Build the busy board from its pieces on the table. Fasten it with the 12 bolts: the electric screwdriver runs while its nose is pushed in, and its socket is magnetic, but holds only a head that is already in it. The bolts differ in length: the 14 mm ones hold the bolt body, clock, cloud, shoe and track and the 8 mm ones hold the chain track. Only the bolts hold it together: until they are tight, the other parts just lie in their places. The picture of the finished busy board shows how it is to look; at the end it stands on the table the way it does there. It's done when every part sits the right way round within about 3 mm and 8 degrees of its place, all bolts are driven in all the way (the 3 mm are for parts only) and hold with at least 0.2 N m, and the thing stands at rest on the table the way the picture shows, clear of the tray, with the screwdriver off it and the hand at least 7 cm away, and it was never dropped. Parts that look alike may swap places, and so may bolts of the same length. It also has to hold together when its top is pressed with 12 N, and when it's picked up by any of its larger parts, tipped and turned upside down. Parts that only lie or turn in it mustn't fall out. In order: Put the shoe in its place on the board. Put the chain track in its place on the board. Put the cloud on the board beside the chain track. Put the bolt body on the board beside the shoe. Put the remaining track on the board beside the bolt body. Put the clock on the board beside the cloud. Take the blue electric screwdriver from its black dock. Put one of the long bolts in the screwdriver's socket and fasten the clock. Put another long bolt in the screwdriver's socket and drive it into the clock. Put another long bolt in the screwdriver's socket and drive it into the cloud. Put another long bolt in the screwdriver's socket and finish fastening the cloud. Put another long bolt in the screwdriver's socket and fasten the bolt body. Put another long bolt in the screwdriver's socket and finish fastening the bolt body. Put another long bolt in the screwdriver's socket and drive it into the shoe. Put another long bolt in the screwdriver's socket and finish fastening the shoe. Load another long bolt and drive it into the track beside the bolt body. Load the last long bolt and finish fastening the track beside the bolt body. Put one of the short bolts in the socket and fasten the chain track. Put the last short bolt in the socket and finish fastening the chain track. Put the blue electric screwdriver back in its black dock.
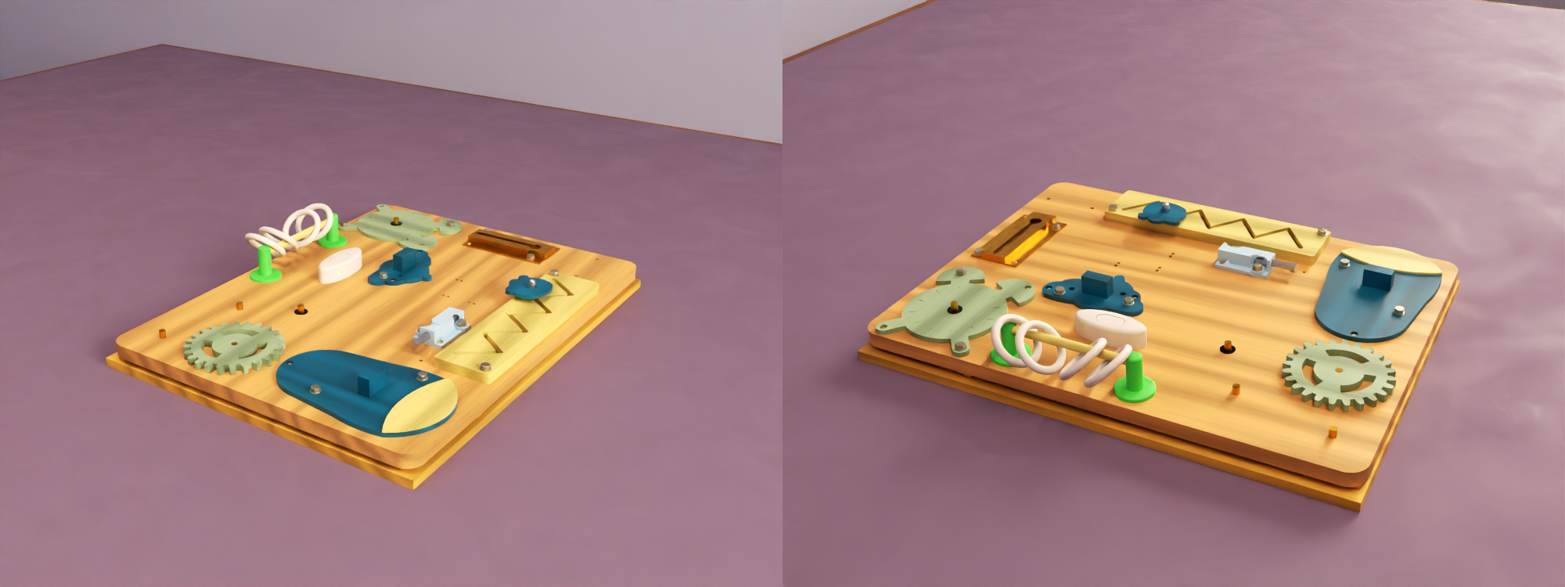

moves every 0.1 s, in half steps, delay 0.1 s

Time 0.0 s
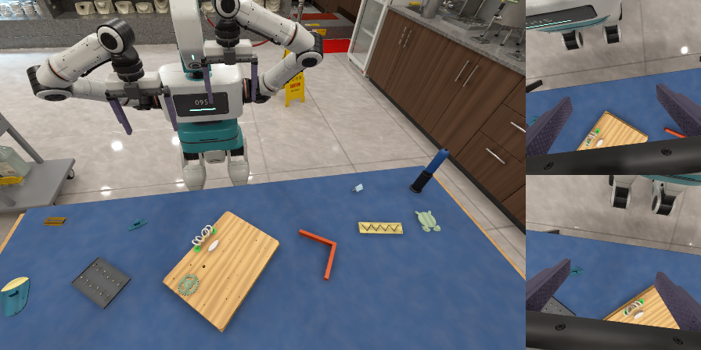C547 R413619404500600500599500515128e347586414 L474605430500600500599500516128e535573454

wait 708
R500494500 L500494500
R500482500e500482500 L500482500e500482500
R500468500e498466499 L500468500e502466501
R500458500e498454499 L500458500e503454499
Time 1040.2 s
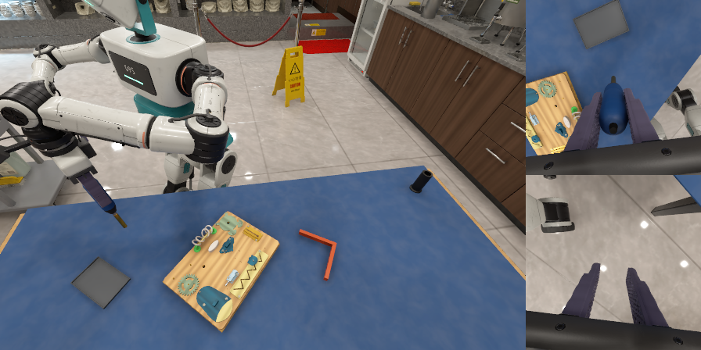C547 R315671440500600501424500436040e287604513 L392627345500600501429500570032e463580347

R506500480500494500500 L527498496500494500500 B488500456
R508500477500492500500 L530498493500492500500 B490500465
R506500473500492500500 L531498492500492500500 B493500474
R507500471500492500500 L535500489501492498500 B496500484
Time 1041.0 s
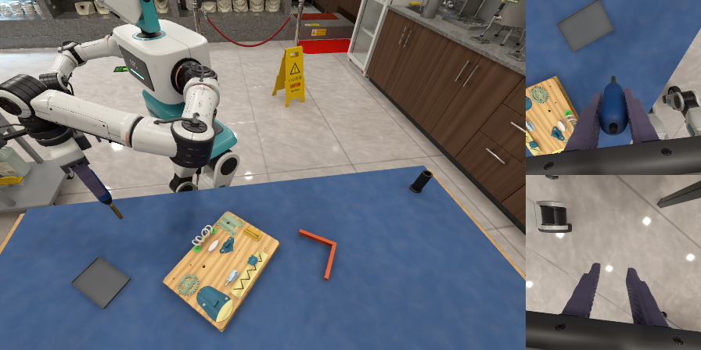C547 R318671447501600500422501437040e294607516 L394627349500600501430500572032e468582348

R512500470499490502500 L542496494500490500500 B491500534
R512500470500490500500 L541496495500492500500 B488499543
R511500472500492500500 L537498498500492500500 B486499551
R513498475500494500500 L535498501500492500500 B484499558
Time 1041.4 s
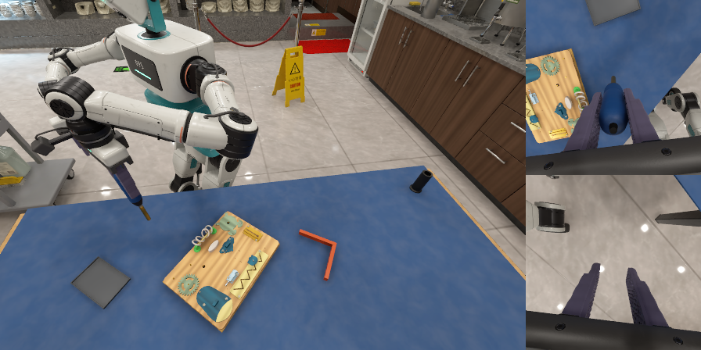C547 R328671432500600501435501424040e294608496 L420627350500600501418499558032e495583362

R515498476500492500500 L532498502500494500500 B483499564
R513500480499492502500 L529498502501494498500 B481499570
R513500484499494502500 L526498505501494498500 B480499574
R512500489 L521496504500496500500 B479499577
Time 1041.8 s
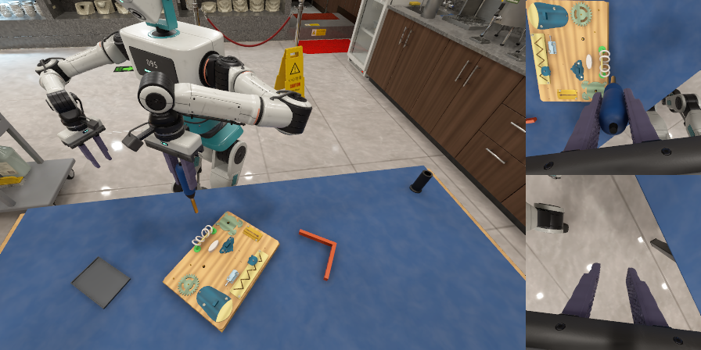C547 R348671416500600501456500410040e300609470 L457627360500600501406500535032e528584390

R508500491500498500500 L514498504500496500500 B479498578
R506500494 L509498504 B479498579
R501500498498498499500 B479499578
B480499576
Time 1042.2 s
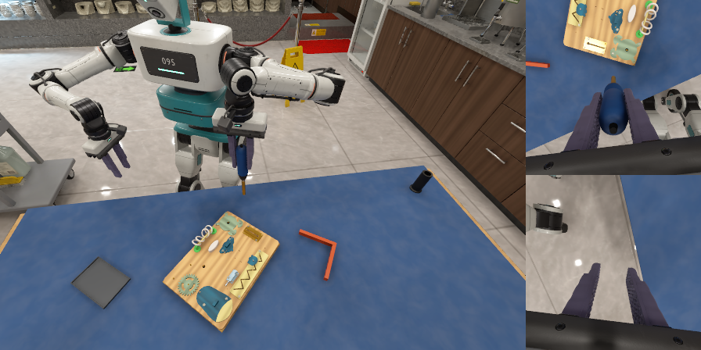C547 R372671407499600501481501402040e312609447 L493627381500600501400500509032e552584428

R496500502 L494498498 B481499572
R491500503500502500500 L487498494500502500500 B482499568
R487500506500504500500 L485498490500504500500 B483499562
R483500508500506500500 L484498487500504500500 B485499555
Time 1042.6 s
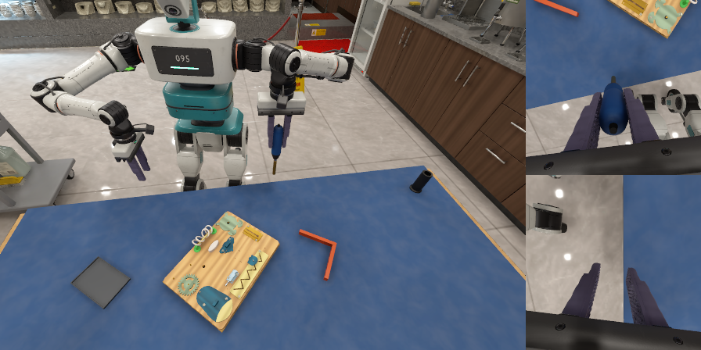C547 R393671405500600500502500400040e324609432 L516627404499600501401499488032e564584461

R480500509500506500500 L479498484500506500500 B487499547
R477500506500506500500 L477498480501506498500e489490476 B489499538
R474500507500506500500e476490515 L476498478501508498500 B492500529
R471500508500508500500 L476496475498508499500 B495500520
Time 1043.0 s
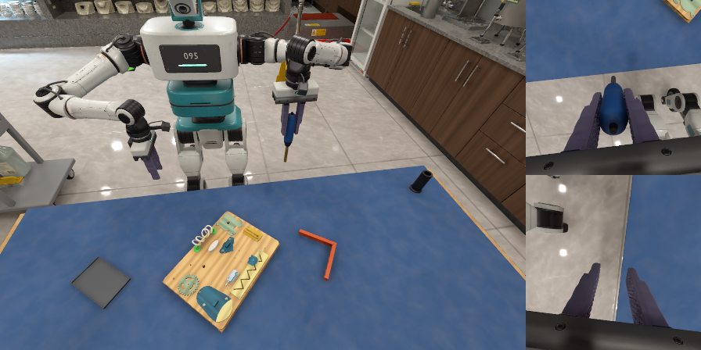C547 R401671407499600500511500401040e329608427 L524627418500600501402500479032e565582477

R473500509500508500500 L474498474497508501500 B498500510
R472502510501508498500 L473500475500508500500 B500500506
R480500506501506498500 L480498483 B503500510
R497500501 L498498499 B506500520
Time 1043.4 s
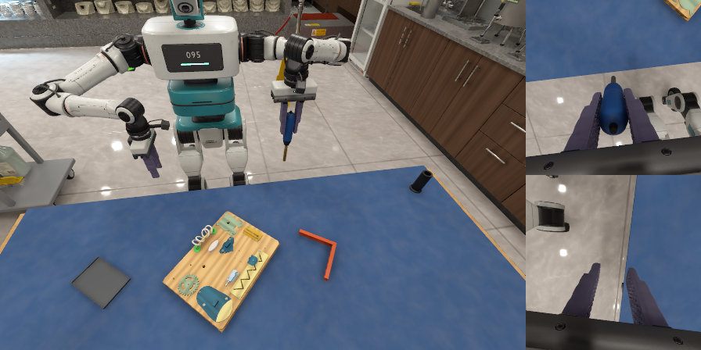C547 R398671408500600500508500400040e326607428 L521627416500600501402500482032e564581475

R517500496502496501500 L516498513499496502500 B508500530
R526500493499492502500 L524498522499492502500 B511501540
R529500492499492502500 L523498527500492500500 B513501548
R529500492500492500500 L522498529500492500500 B515501556
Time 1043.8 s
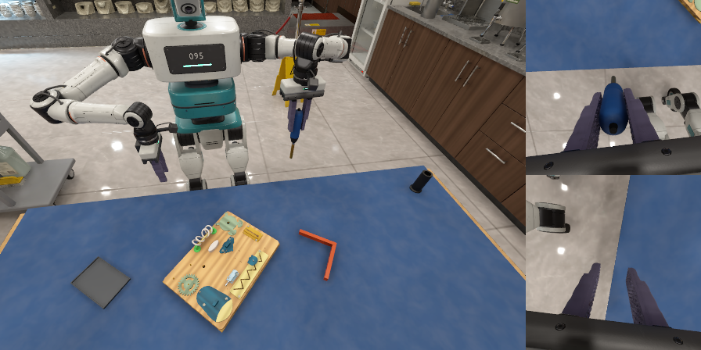C547 R413671401500600500522500402040e342608409 L534627425499600500405499469032e569582492

R527500496500492500500 L519498526502492501500 B517501563
R523500498500494500500 L514498526502494501500 B519501569
R520500499500494500500 L512498522501496498500 B520501573
R516500501500494500500 L507498519501496498500 B521501576
